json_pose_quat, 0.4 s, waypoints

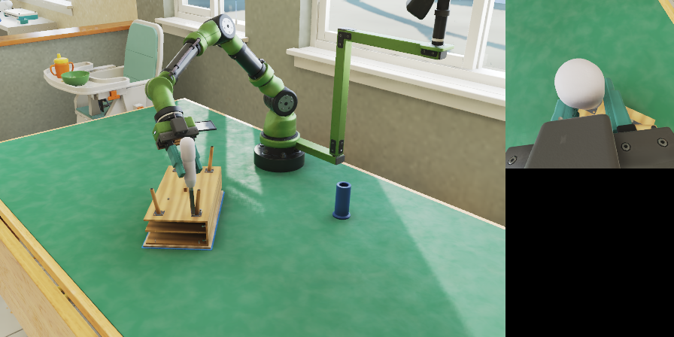R 499 214 202, 12 71 -70, 98 -17 -1, 33. Camera 1105 1139 717, -59 -68 -42, -76 66 0
{"arm": {"position": [0.499, 0.214, 0.202], "rotation": [0.254, -0.707, -0.590, -0.296], "gripper": 0.033}}

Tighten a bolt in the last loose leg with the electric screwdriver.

{"arm": {"position": [0.500, 0.215, 0.206], "rotation": [0.246, -0.708, -0.593, -0.293], "gripper": 0.000}}
